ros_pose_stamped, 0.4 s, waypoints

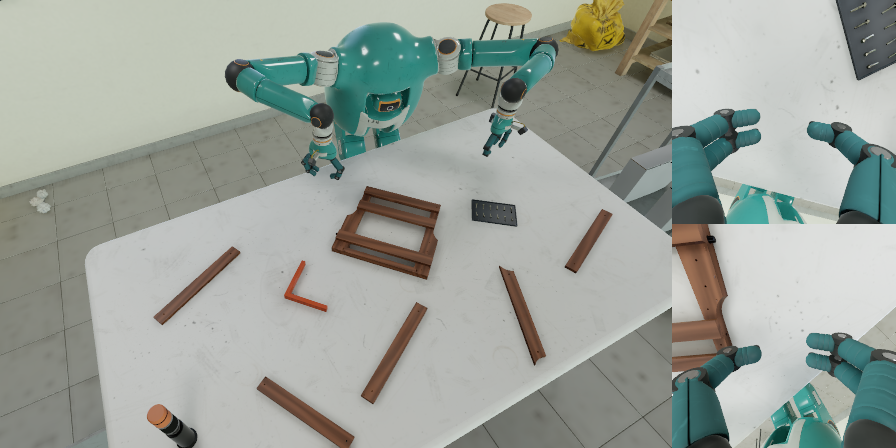R 438 -300 123, 0 -1 -100, -58 -82 0, 44, tips 0 -31 130, 12 30 131, -12 30 131. L 440 301 122, 0 0 -100, 58 -82 0, 46, tips 0 32 130, 12 -31 130, -12 -31 130. Base. Camera 1424 -455 1065, -63 12 -77, 21 98 -1
right_pose: {position: {x: 0.4381, y: -0.2999, z: 0.1230}, orientation: {x: 0.953, y: -0.302, z: 0.002, w: 0.003}}
right_gripper: {position: 0.0437}
right_thumb: {thumb_x: 0.0000, thumb_y: -0.0312, thumb_z: 0.1297}
right_index: {index_x: 0.0115, index_y: 0.0295, index_z: 0.1306}
right_middle: {middle_x: -0.0115, middle_y: 0.0298, middle_z: 0.1309}
left_pose: {position: {x: 0.4399, y: 0.3013, z: 0.1225}, orientation: {x: -0.953, y: -0.302, z: -0.003, w: 0.001}}
left_gripper: {position: 0.0457}
left_thumb: {thumb_x: 0.0000, thumb_y: 0.0319, thumb_z: 0.1295}
left_index: {index_x: 0.0115, index_y: -0.0309, index_z: 0.1305}
left_middle: {middle_x: -0.0115, middle_y: -0.0309, middle_z: 0.1304}
base: {forward: 0.0000, left: 0.0000, turn_left: 0.000}

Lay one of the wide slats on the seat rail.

right_pose: {position: {x: 0.4387, y: -0.3001, z: 0.1229}, orientation: {x: 0.952, y: -0.305, z: 0.000, w: 0.003}}
right_gripper: {position: 0.0440}
right_thumb: {thumb_x: 0.0000, thumb_y: -0.0312, thumb_z: 0.1299}
right_index: {index_x: 0.0115, index_y: 0.0290, index_z: 0.1305}
right_middle: {middle_x: -0.0115, middle_y: 0.0299, middle_z: 0.1308}
left_pose: {position: {x: 0.4402, y: 0.3012, z: 0.1220}, orientation: {x: -0.953, y: -0.302, z: -0.003, w: 0.000}}
left_thumb: {thumb_x: 0.0000, thumb_y: 0.0318, thumb_z: 0.1296}
left_index: {index_x: 0.0115, index_y: -0.0305, index_z: 0.1304}
left_middle: {middle_x: -0.0115, middle_y: -0.0305, middle_z: 0.1303}
base: {forward: 0.0224, left: 0.0389, turn_left: -0.236}
